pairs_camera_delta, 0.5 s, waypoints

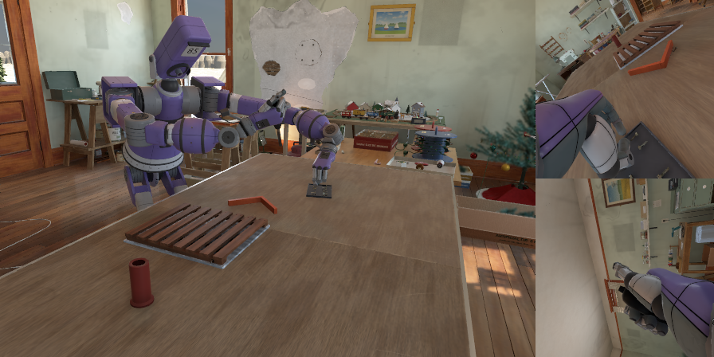R 44 -274 1207, 44 -81 39, 83 21 -51, 0, tips 68 94 79, 21 35 77, 5 30 66, -11 31 66. L 191 30 1432, -7 98 20, 39 -16 91, 0, tips 17 -36 106, 18 -58 108, 6 -43 74, -10 -40 66. Base. Camera 1237, 2 -96 -29

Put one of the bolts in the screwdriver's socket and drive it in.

R: position x=+0 y=-1 z=+0 rotation rx=-0.1 ry=+0.0 rz=+0.0 thumb thumb_x=-4 thumb_y=+2 thumb_z=+0 index index_x=+0 index_y=+0 index_z=-4 middle middle_x=+0 middle_y=+1 middle_z=-4 ring ring_x=+0 ring_y=+0 ring_z=-2 | L: position x=+0 y=+7 z=+1 rotation rx=-0.1 ry=+0.1 rz=-0.3 thumb thumb_x=+0 thumb_y=-1 thumb_z=+0 index index_x=+0 index_y=+0 index_z=+0 middle middle_x=+0 middle_y=+0 middle_z=+0 ring ring_x=+0 ring_y=+0 ring_z=+0 | base forward=+0 left=+0 turn_left=+0.0
